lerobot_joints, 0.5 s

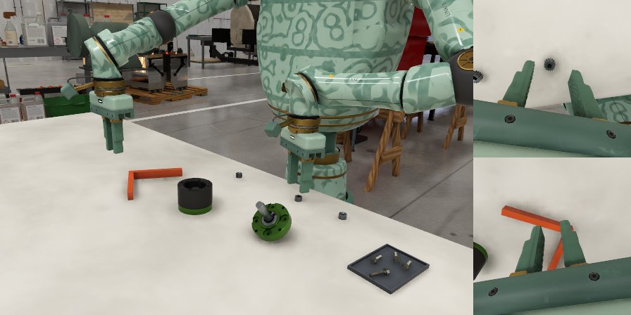R joints 64 25 -72 68 94 -100 69, 544 -185 101, 0 0 -100, 4 -100 0, 22. L joints 45 39 -87 120 73 -102 92, 276 138 43, 0 0 -100, -38 -92 -1, 44. Torso joints 380. Base. Camera 915 600 367, -66 -68 -33, -72 69 3
{"right_j1.pos": 64.4, "right_j2.pos": 24.9, "right_j3.pos": -72.2, "right_j4.pos": 67.7, "right_j5.pos": 93.9, "right_j6.pos": -99.9, "right_j7.pos": 68.8, "right_grip.pos": 20, "left_j1.pos": 44.5, "left_j2.pos": 39.4, "left_j3.pos": -87.3, "left_j4.pos": 120.3, "left_j5.pos": 72.9, "left_j6.pos": -101.9, "left_j7.pos": 91.6, "left_grip.pos": 40, "t1.pos": 380.4, "forward.pos": 0.0, "left.pos": 0.0, "turn_left.pos": 0.0}

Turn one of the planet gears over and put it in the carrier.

{"right_j1.pos": 64.3, "right_j2.pos": 24.9, "right_j3.pos": -72.1, "right_j4.pos": 67.7, "right_j5.pos": 93.9, "right_j6.pos": -99.9, "right_j7.pos": 68.7, "right_grip.pos": 20, "left_j1.pos": 42.5, "left_j2.pos": 39.0, "left_j3.pos": -87.2, "left_j4.pos": 116.7, "left_j5.pos": 70.0, "left_j6.pos": -98.2, "left_j7.pos": 89.5, "left_grip.pos": 25, "t1.pos": 380.4, "forward.pos": 0.0, "left.pos": 0.0, "turn_left.pos": 0.0}
